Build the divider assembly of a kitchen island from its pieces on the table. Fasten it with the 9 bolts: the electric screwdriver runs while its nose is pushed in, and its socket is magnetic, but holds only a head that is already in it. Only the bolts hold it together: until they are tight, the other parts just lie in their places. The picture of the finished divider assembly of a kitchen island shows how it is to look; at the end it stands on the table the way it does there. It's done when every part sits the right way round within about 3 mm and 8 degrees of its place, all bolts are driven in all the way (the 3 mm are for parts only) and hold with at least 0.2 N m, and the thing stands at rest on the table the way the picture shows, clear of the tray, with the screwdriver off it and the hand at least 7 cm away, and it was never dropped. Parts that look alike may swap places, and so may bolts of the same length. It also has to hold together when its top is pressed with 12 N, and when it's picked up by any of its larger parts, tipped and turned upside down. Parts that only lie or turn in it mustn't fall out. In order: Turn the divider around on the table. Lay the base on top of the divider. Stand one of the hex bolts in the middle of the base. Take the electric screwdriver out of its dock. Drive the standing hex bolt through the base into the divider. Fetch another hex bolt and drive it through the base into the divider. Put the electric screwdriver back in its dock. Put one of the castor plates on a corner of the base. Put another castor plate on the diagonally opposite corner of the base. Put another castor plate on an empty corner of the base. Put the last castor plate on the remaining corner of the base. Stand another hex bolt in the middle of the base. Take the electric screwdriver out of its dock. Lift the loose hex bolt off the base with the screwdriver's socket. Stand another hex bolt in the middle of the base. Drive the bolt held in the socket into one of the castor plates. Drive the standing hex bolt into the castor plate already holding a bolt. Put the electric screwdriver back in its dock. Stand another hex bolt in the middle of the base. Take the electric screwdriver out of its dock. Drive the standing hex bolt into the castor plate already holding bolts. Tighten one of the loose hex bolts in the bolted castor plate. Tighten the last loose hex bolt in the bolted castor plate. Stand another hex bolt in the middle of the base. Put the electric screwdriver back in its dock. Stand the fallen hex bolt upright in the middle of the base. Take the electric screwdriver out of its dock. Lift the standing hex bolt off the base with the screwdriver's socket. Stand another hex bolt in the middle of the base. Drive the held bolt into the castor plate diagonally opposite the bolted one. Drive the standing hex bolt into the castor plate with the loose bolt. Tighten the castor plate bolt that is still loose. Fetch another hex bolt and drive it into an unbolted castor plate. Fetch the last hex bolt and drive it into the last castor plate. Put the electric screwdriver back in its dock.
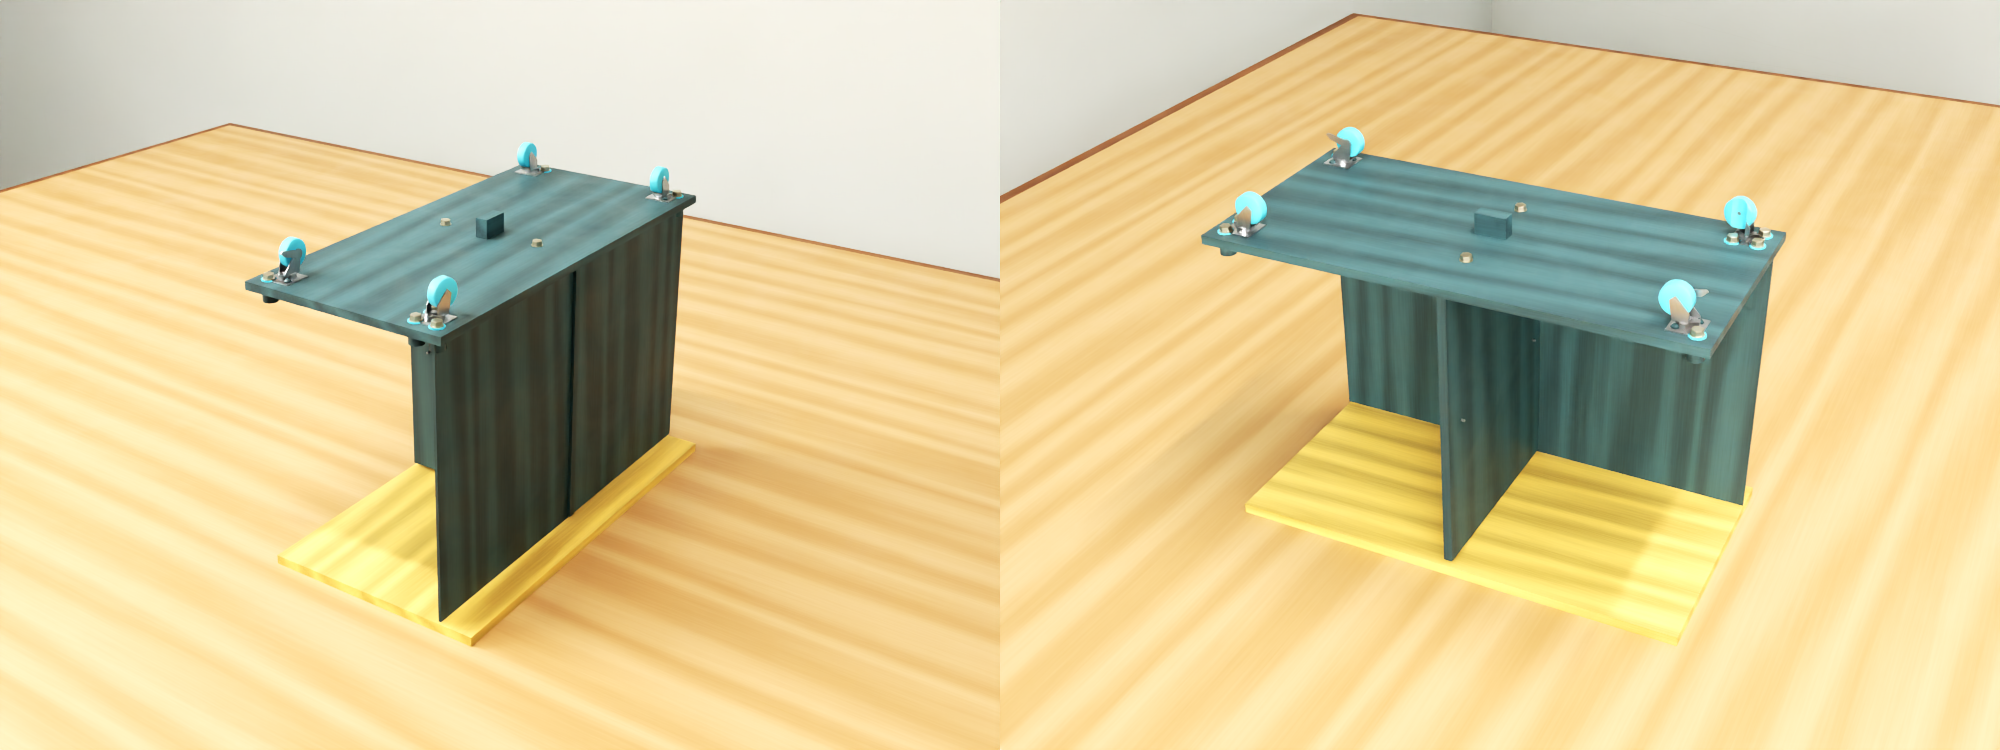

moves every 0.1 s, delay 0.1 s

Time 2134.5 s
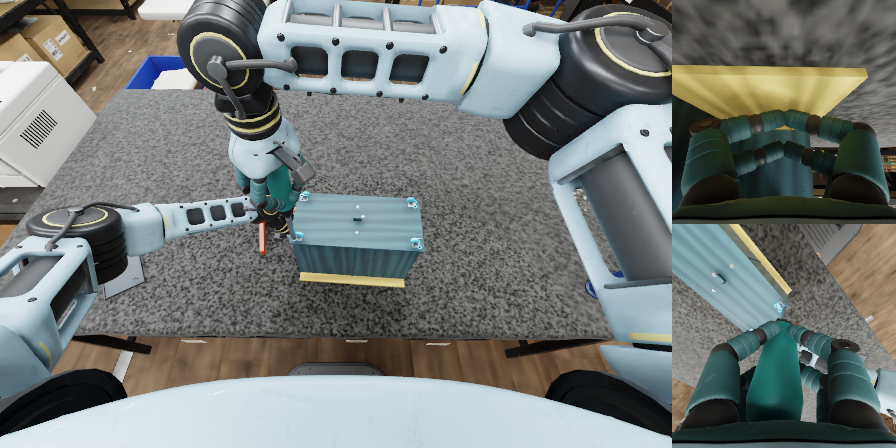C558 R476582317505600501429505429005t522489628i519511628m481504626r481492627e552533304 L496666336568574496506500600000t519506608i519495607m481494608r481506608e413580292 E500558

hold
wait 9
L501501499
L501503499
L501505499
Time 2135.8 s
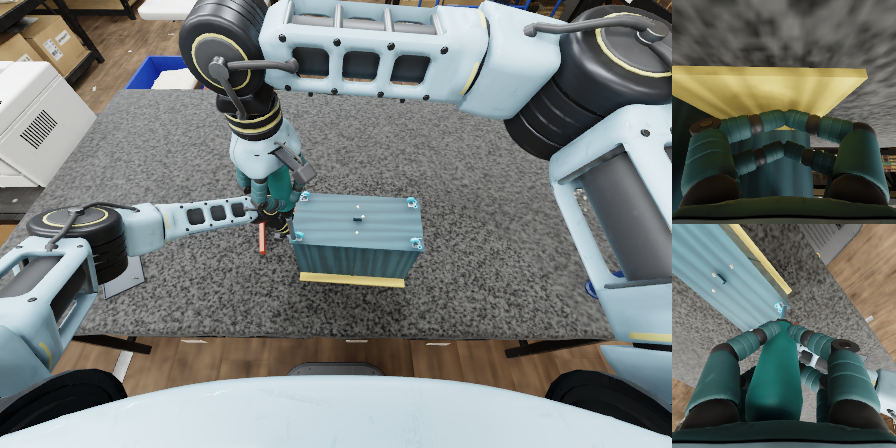C558 R476582317505600501429505429005t522489628i519511628m481504626r481492627e552533304 L496666336568574496506500600000t519506608i519495607m481494608r481506608e413581292 E500558

L501506499
L500507498
L500508498
L499507498
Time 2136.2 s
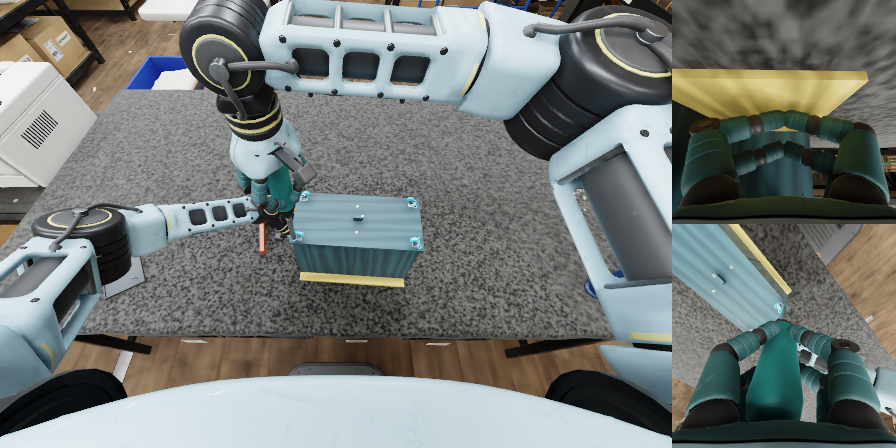C558 R476582317505600502429505429005t523489628i519511628m481504626r481492627e552533305 L496667337567574497506499600000t519506606i519494606m481494608r481506608e414581292 E500558

L499506498t500498500
L499505498
hold
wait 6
Le502511494
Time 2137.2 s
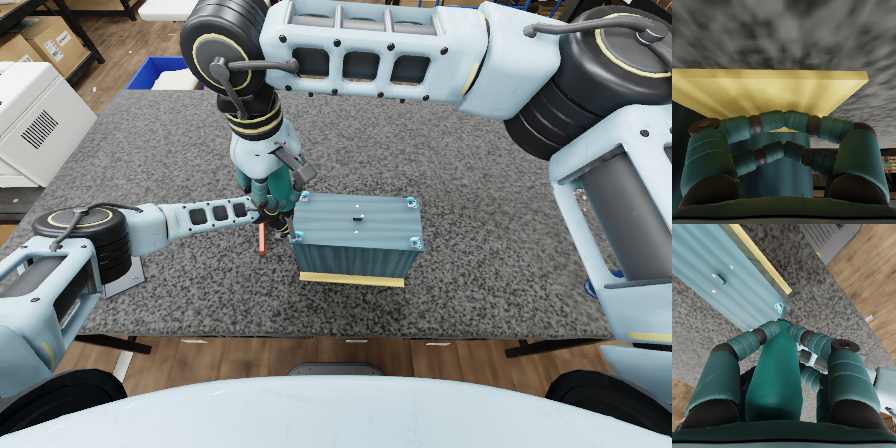C558 R476582317505600502429505429005t523489628i519511628m481504626r481492627e552533305 L496667337567574497506499600000t519506606i519494606m481494608r481506608e414581293 E500558

R500500499
R501502499
R501504499
R501506500
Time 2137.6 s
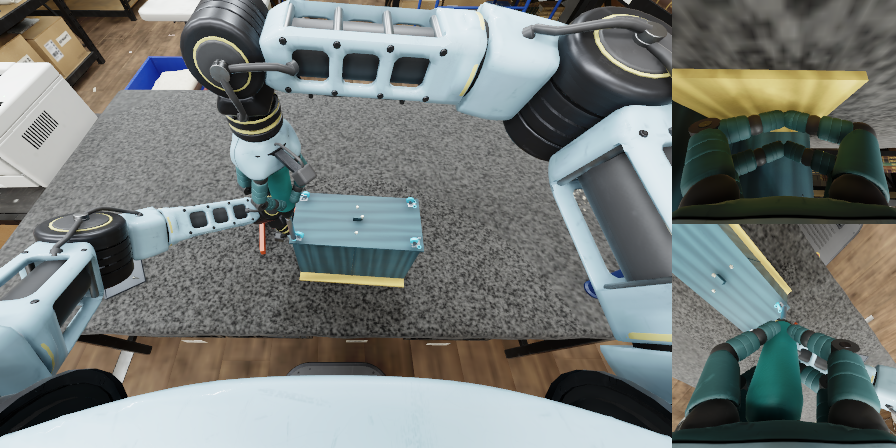C558 R476582317505600502429505429005t523489628i519511628m481504626r481492627e552533305 L496667337567574497506499600000t519506606i519494606m481494608r481506608e414583292 E500558

R501506500
hold
hold
hold
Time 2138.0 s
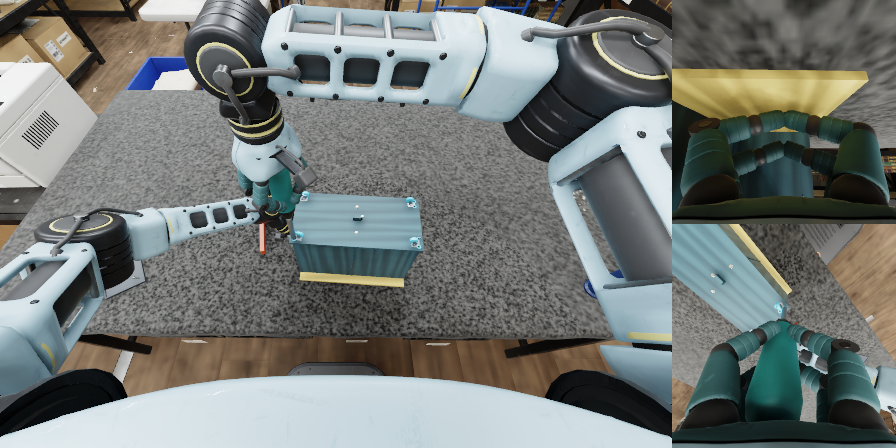C558 R476583317505600502429505429005t523489628i519511628m481504626r481492627e552534306 L496667337567574497506499600000t519506606i519494606m481494608r481506608e414583292 E500558

L499506498
R500503500499500499500
hold
L499505498
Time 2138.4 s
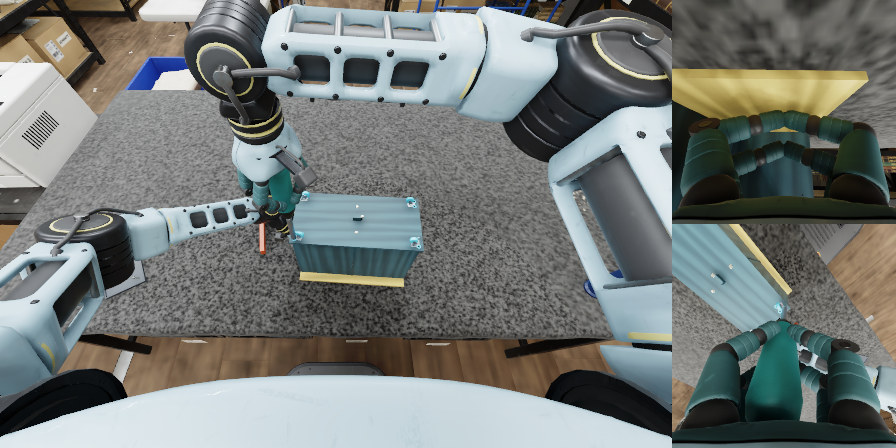C558 R476583318505600502429505429005t523489628i519511628m481504626r481492627e552534306 L496667337567574497506499600000t519506606i519494606m481494608r481506608e414583292 E500558

R501503500
hold
hold
R500500500
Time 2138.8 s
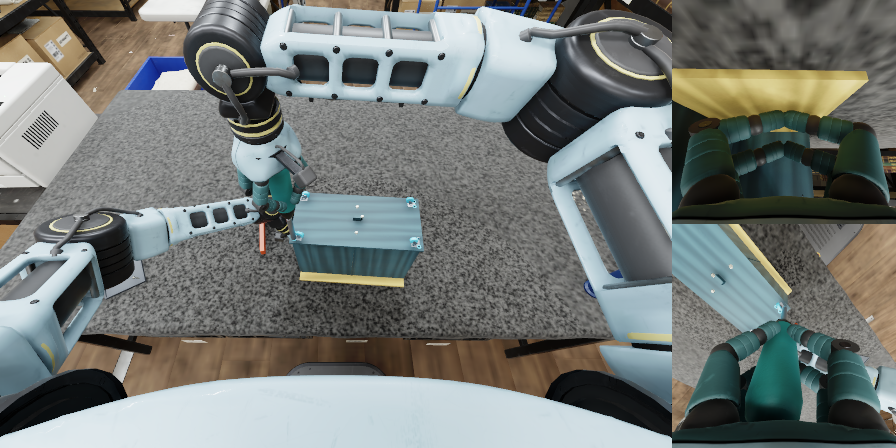C558 R476583318505600502429505429005t523489628i519511628m481504626r481492627e552534305 L496667337567574497506499600000t519506606i519494606m481494608r481506608e414583292 E500558

R500499500
hold
R500500499
hold
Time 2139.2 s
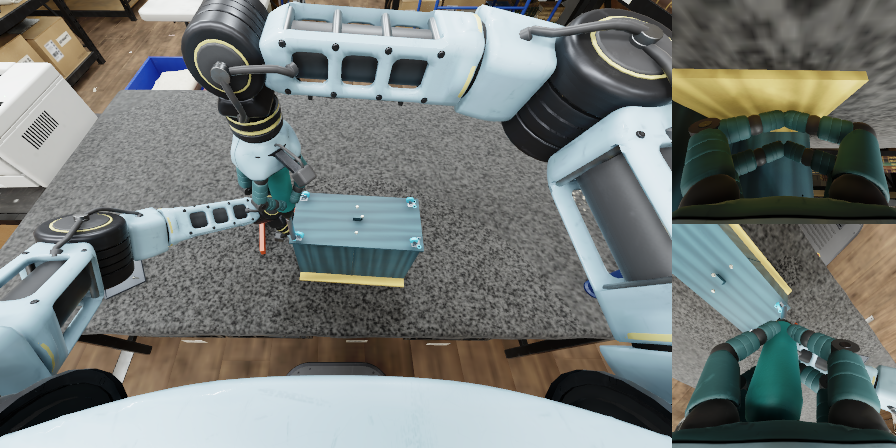C558 R476583318505600502429505429005t523489628i519511628m481504626r481492627e552533305 L496667337567574497506499600000t519506606i519494606m481494608r481506608e414583292 E500558

hold
hold
hold
L499506498
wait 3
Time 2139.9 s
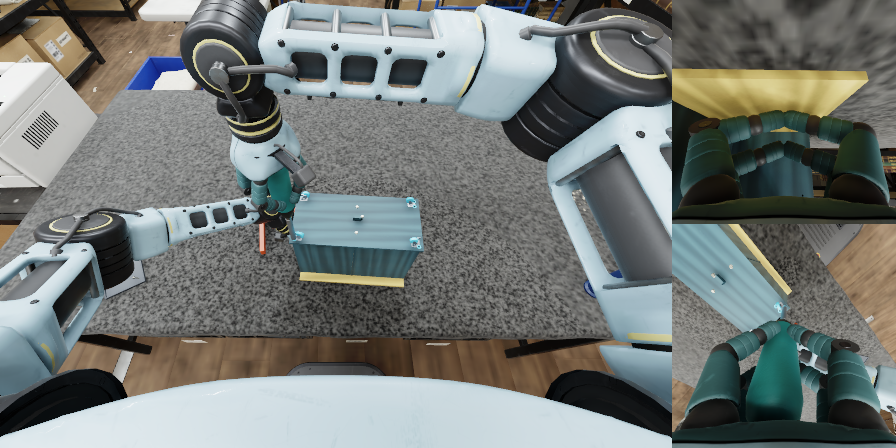C558 R475583317505600502429505429005t523489628i519511628m481504626r481492627e552533305 L496667337567574497506499600000t519506606i519494606m481494608r481506608e414583292 E500558

L499505498
hold
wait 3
R500497500
R500489499
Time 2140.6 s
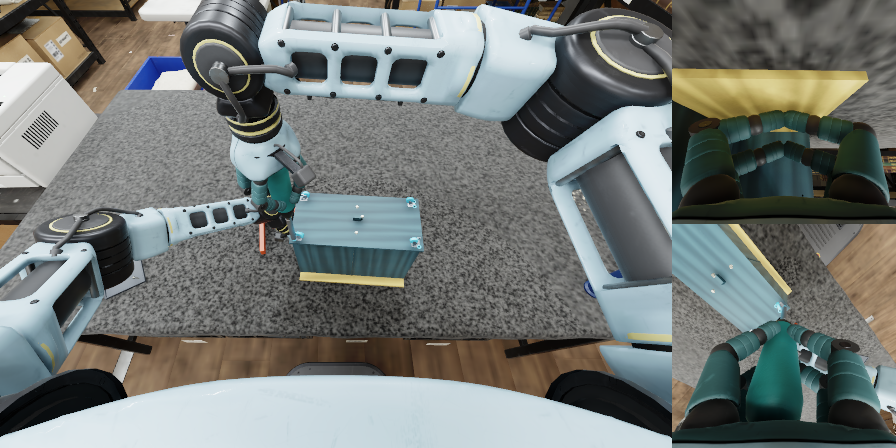C558 R475583317505600502429505429005t523489628i519511628m481504626r481492627e552533305 L496667337567574497506499600000t519506606i519494606m481494608r481506608e414583292 E500558

R502480500
R506471500
R516473504
R530480510
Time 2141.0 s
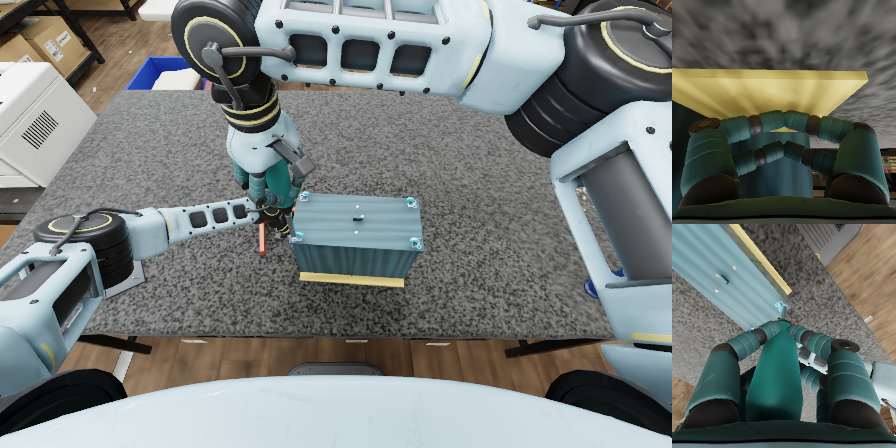C558 R476578317505600501429505429005t522489628i519511628m481504626r481492627e552531305 L496667337567574497506499600000t519506606i519494606m481494608r481506608e414583291 E500558

R543488515
R551494519 L500506498
R555497520 L500505498
R555499520 L499501498
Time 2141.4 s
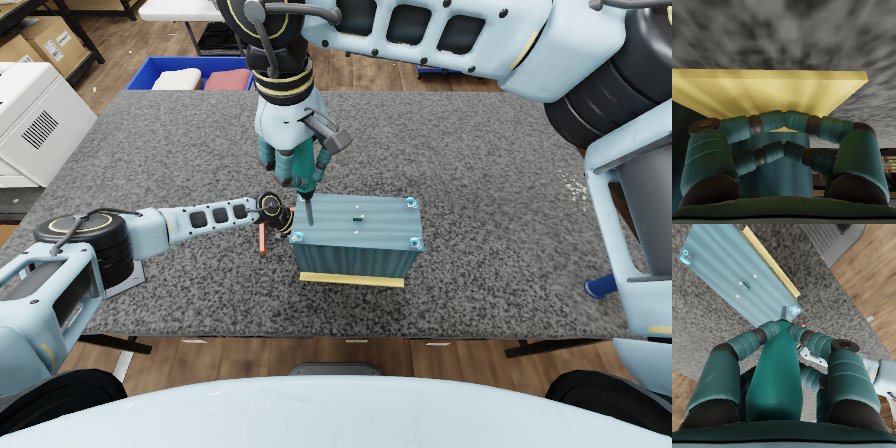C558 R487573321505600501429505429005t522489628i519511628m481504626r481492627e562530304 L496667337567574497506499600000t519506606i519494606m481494608r481506608e414583291 E500558

R553501520 L499499498
R551504518 L499497498
R545506515 L499497498
R538508511499500499500
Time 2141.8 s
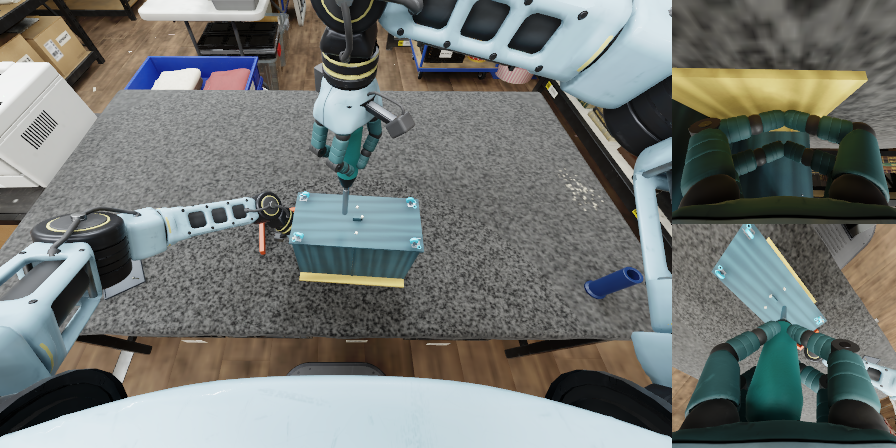C558 R504574328505600501429504429005t522489628i519511628m481504626r481492627e576532302 L495667336567574496506500600000t519506607i519494607m481494608r481506608e413582291 E500558

R527507507
R516505503
L500500499
hold
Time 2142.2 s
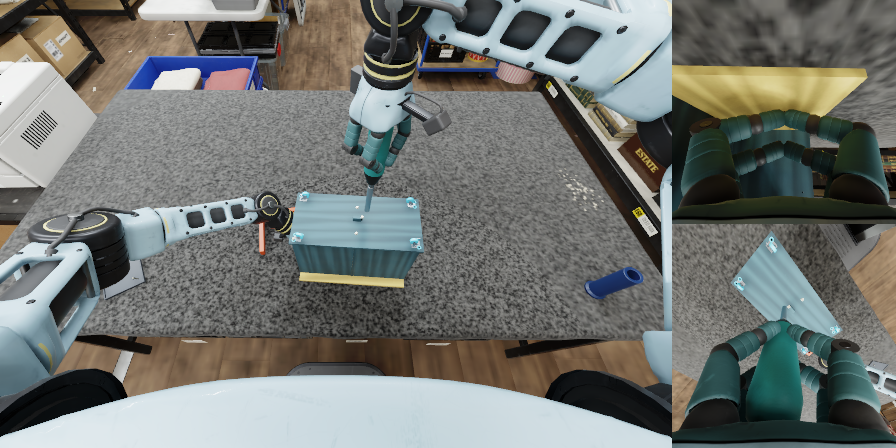C558 R514576331505600500429504429005t522489628i519511628m481504626r481492627e584534300 L495666336567574496506500600000t519506608i519494607m481494608r481506608e412582291 E500558

hold
hold
hold
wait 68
R496500495501500501500
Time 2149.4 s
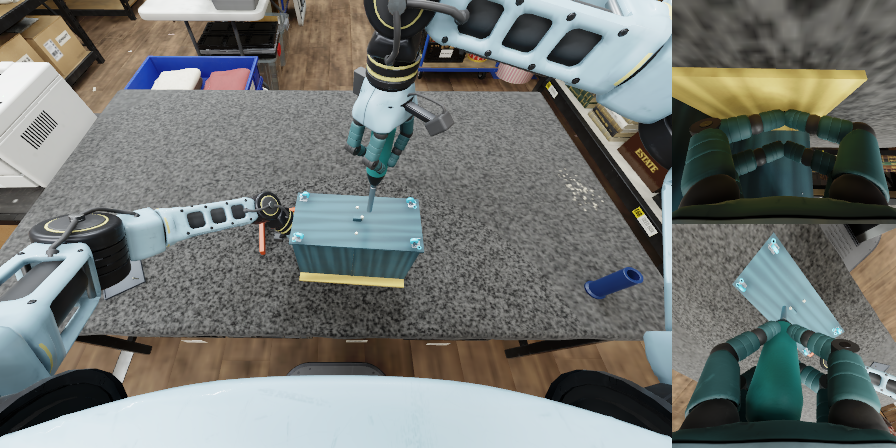C558 R514577331506600500429504429005t522489628i519511628m481504626r481492627e584534300 L495667336568574496506500600000t519506608i519494607m481494608r481506608e413583291 E500558

R491502491
R491505491
R494507493501500500500
R497506496
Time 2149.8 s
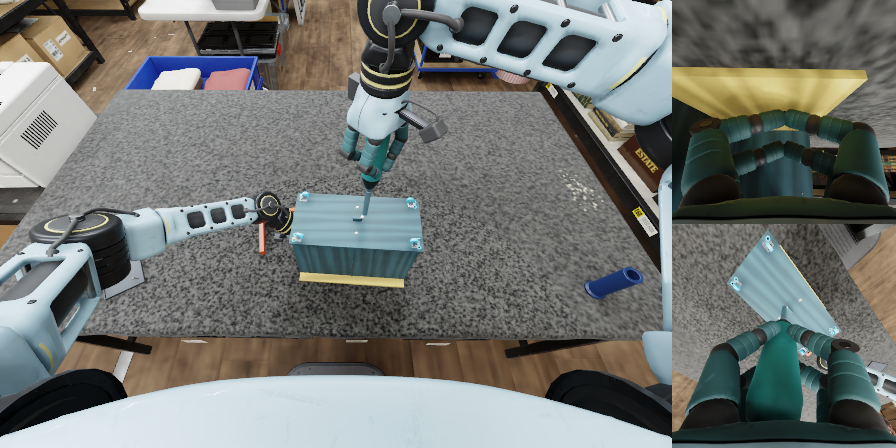C558 R512578329505600501429504429005t522489628i519511628m481504626r481492627e584534300 L495667336568574496506500600000t519506608i519494607m481494608r481506608e413583291 E500558

hold
R500500498
hold
hold
hold
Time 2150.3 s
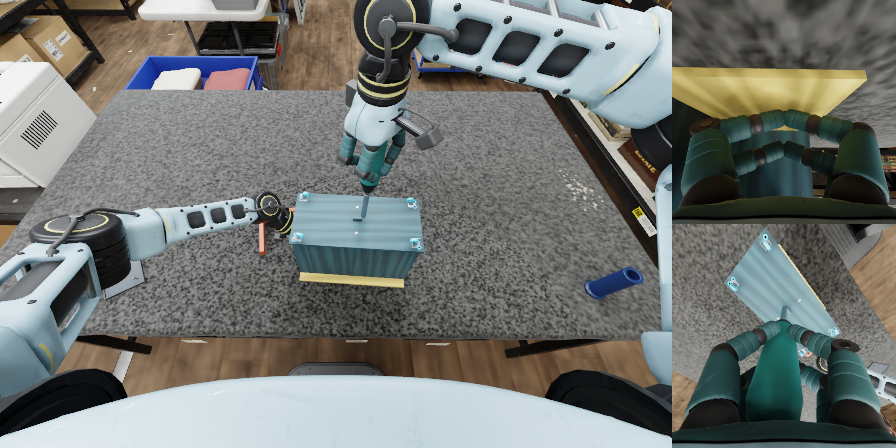C558 R512580329505600501429505429005t522489628i519511628m481504626r481492627e584535300 L495667336568574496506500600000t519506608i519494607m481494608r481506608e413583291 E500558

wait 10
R500499499
R500500499
hold
hold
hold
hold
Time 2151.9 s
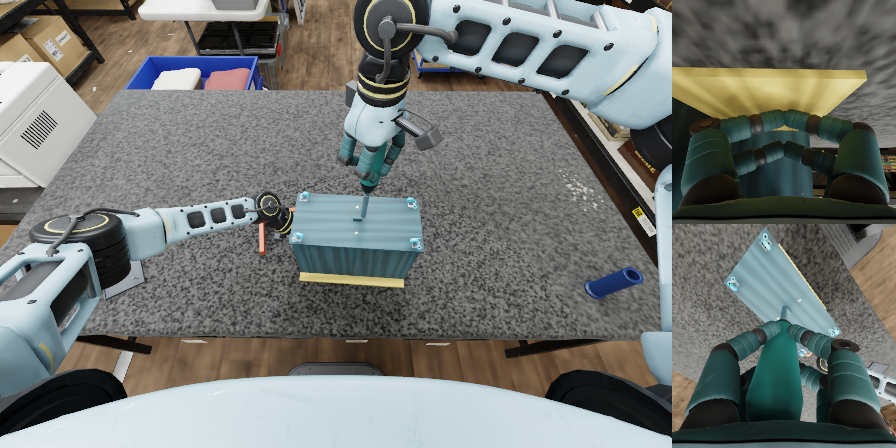C558 R512580329505600501429505429005t522489628i519511628m481504626r481492627e584535300 L495667336568574496506500600000t519506608i519494607m481494608r481506608e413583291 E500558

hold
hold
hold
hold
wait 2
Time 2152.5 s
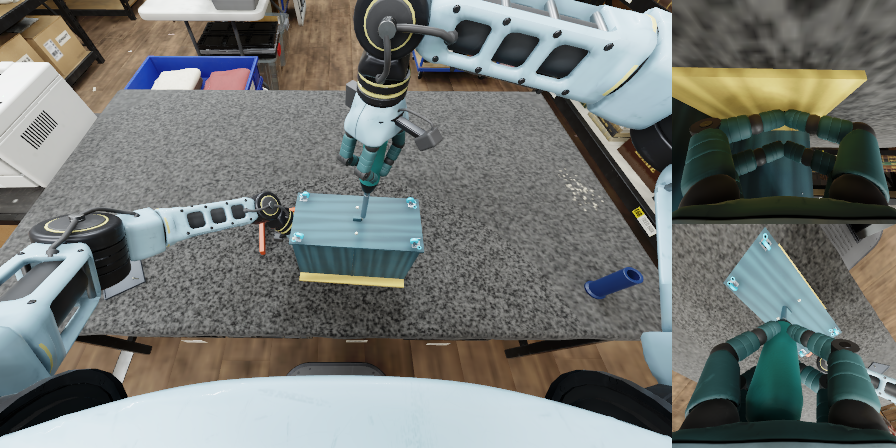C558 R512580329505600501429505429005t522489628i519511628m481504626r481492627e584535300 L495667336568574496506500600000t519506608i519494607m481494608r481506608e413583291 E500558

hold
hold
hold
hold
R501499498
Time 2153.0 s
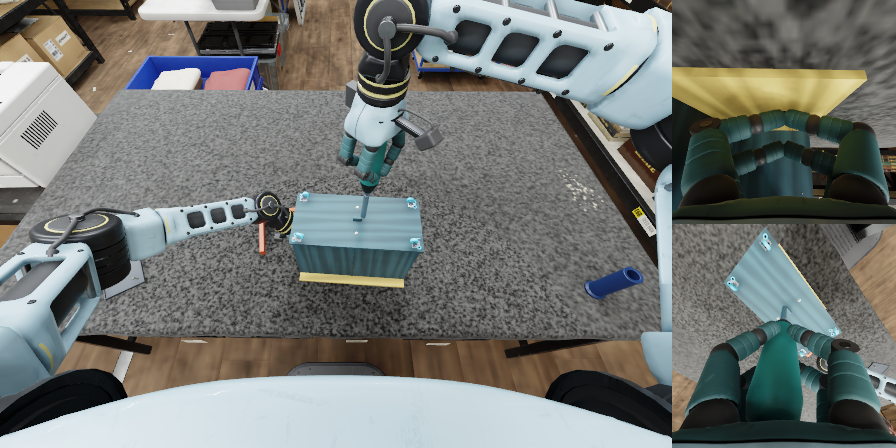C558 R512580329505600501429505429005t522489628i519511628m481504626r481492627e584535300 L495667336568574496506500600000t519506608i519494607m481494608r481506608e413583291 E500558

R501500498
hold
hold
hold
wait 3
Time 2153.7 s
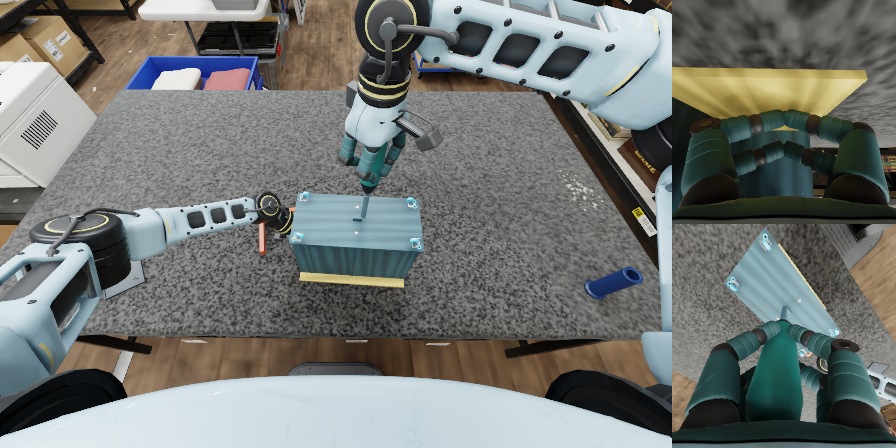C558 R512580329505600502429505429005t522489628i519511628m481504626r481492627e584535300 L495667336568574496506500600000t519506608i519494607m481494608r481506608e413583291 E500558

hold
hold
hold
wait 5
R500498499
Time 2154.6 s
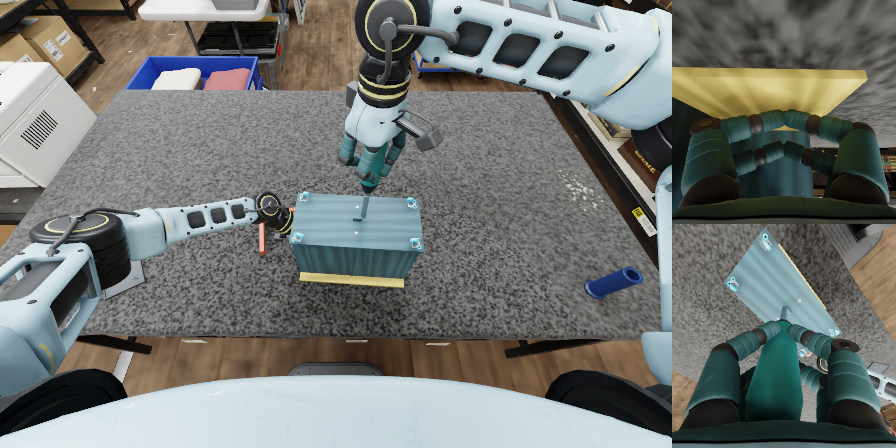C558 R512580329505600502429505429005t522489628i519511628m481504626r481492627e584535300 L495667336568574496506500600000t519506608i519494607m481494608r481506608e413583291 E500558

R500497499
hold
hold
R500497499
R499497498
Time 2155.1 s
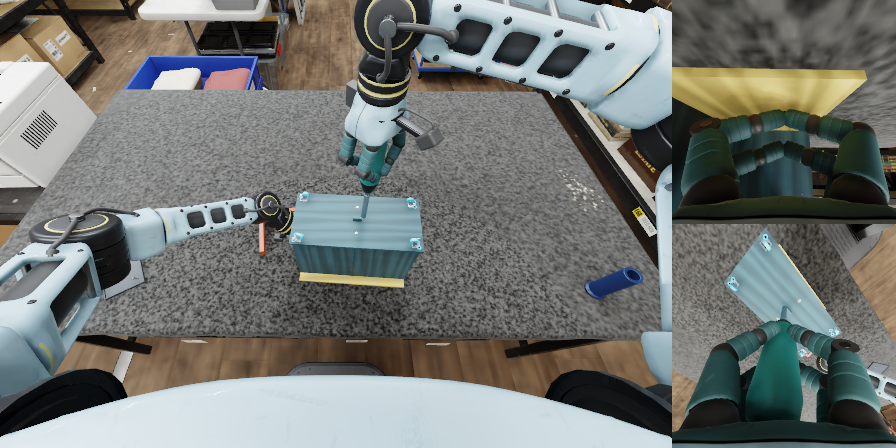C558 R512580329505600501429504429005t522489628i519511628m481504626r481492627e584535300 L495667336568574496506500600000t519506608i519494607m481494608r481506608e413583290 E500558

hold
hold
hold
R500498499
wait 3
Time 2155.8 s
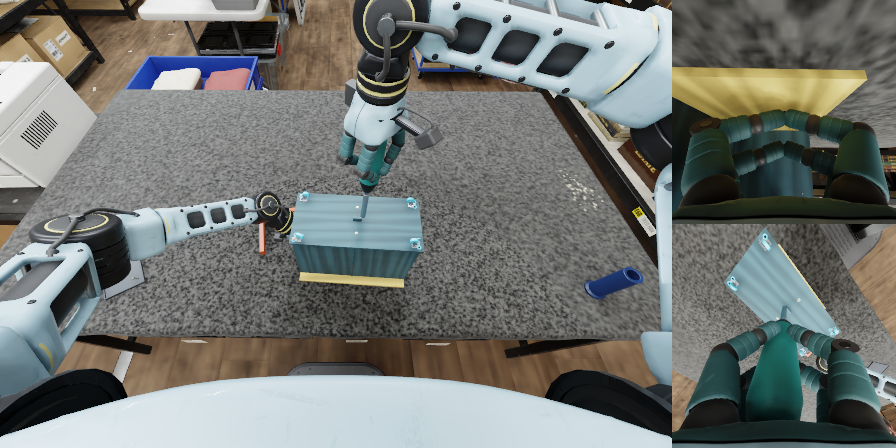C558 R511579329505600501429505429005t522489628i519511628m481504626r481492627e583535300 L495667336568574496506500600000t519506608i519494607m481494608r481506608e413583291 E500558

hold
hold
hold
hold
hold
hold
hold
R500499499
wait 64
R500499499
hold
hold
hold
hold
hold
hold
hold
hold
hold
hold
hold
hold
hold
hold
R500498498
hold
hold
hold
R500498499
hold
hold
hold
hold
hold
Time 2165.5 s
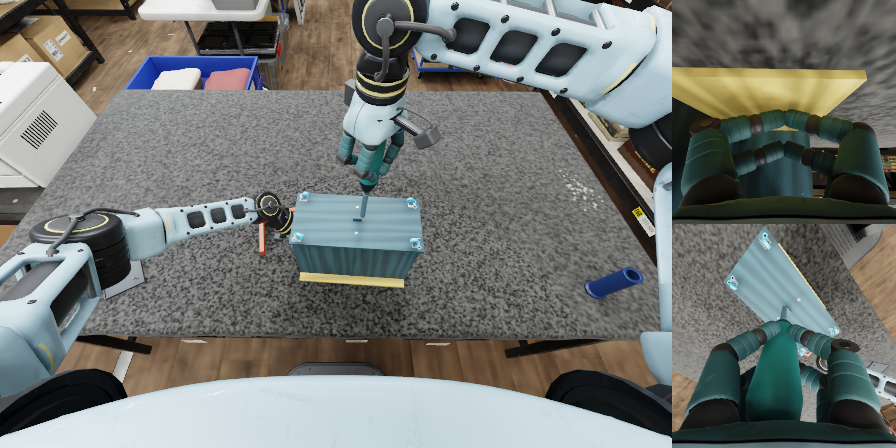C558 R511580329505600501429505429005t522489628i519511628m481504626r481492627e583535300 L495667336568574496506500600000t519506608i519494607m481494608r481506608e413583291 E500558

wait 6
R500499498
hold
R500500498
hold
hold
hold
R500499498
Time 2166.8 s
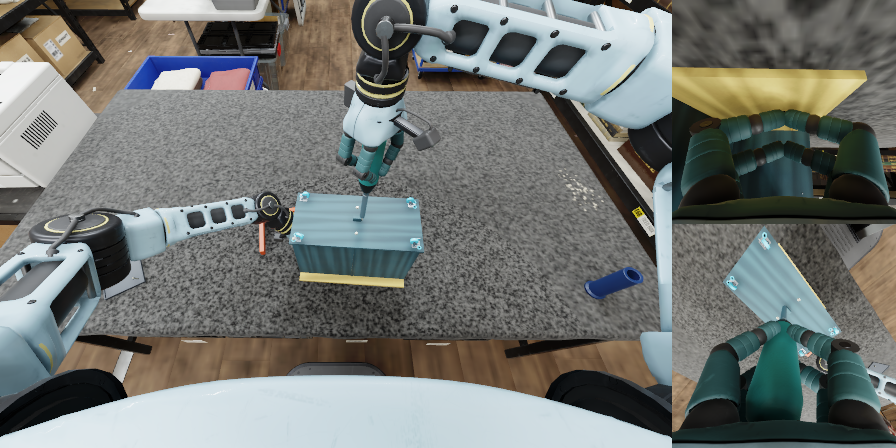C558 R511580329505600501429505429005t522489628i519511628m481504626r481492627e583535300 L495667336568574496506500600000t519506608i519494607m481494608r481506608e413583291 E500558

hold
hold
hold
hold
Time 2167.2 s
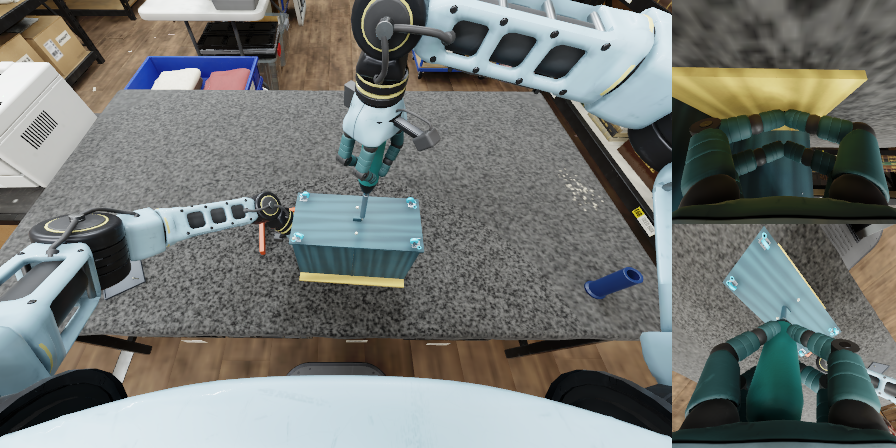C558 R511580329505600501429505429005t522489628i519511628m481504626r481492627e583535300 L495667336568574496506500600000t519506608i519494607m481494608r481506608e413583291 E500558

hold
hold
hold
hold
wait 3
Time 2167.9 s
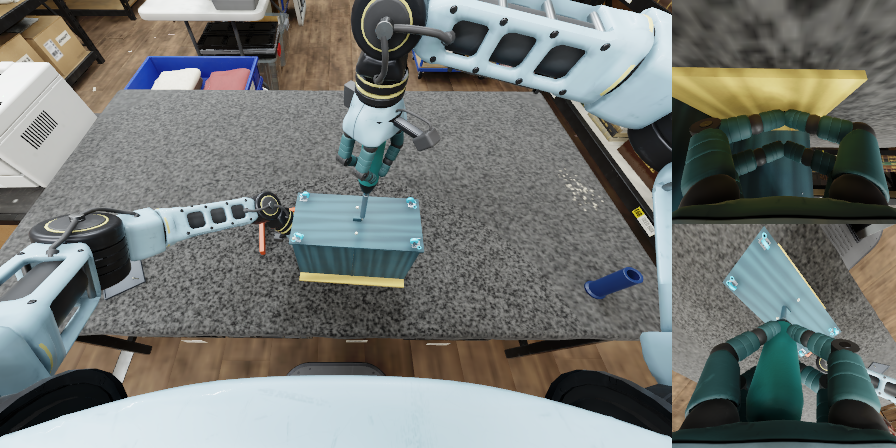C558 R511580329505600501429505429005t522489628i519511628m481504626r481492627e583535300 L495667336568574496506500600000t519506608i519494607m481494608r481506608e413583291 E500558

hold
hold
R500497499
hold
hold
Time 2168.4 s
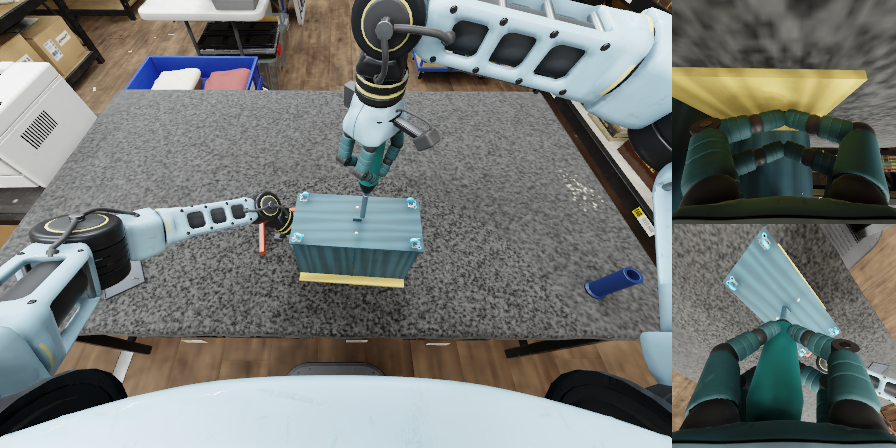C558 R511580329505600501429505429005t522489628i519511628m481504626r481492627e583535300 L495667336568574496506500600000t519506608i519494607m481494608r481506608e413583291 E500558

hold
hold
R500498498
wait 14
R500499498
hold
R500500498
hold
